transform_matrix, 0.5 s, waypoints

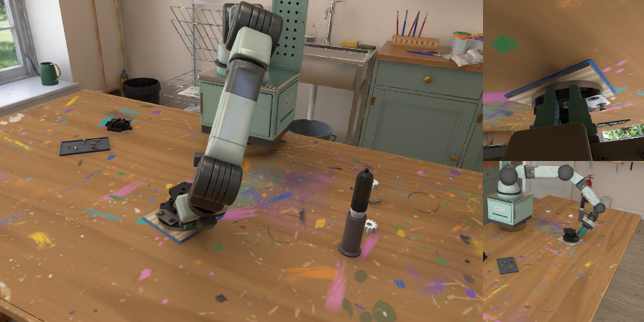R 489 90 35, -37 -48 -80, 79 -61 0, 16. Camera 1057 463 545, -80 -37 -47, -43 90 3
matrix: 0.491 0.789 -0.368 0.489 0.627 -0.614 -0.479 0.090 -0.604 0.004 -0.797 0.035; gripper: 0.016

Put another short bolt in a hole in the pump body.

matrix: 0.491 0.790 -0.368 0.490 0.628 -0.614 -0.479 0.091 -0.604 0.004 -0.797 0.040
